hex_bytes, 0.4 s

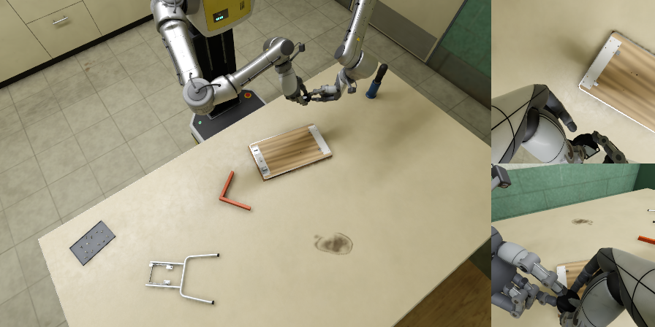R 194 957 810, 57 81 14, -6 20 -98, 19, tips 15 26 134, 16 75 135, 7 48 68, -11 46 60. L 226 952 807, -90 42 12, -44 -89 -16, 13, tips 15 -30 134, 16 -71 135, 7 -47 80, -11 -43 71. Base. Camera 1894, -4 88 47, 100 5 0

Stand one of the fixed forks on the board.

800800800800800800F5B80080080080080080080080080080080080080C80585E80B8047F9DF7800800800800800800800800800800800800800800800
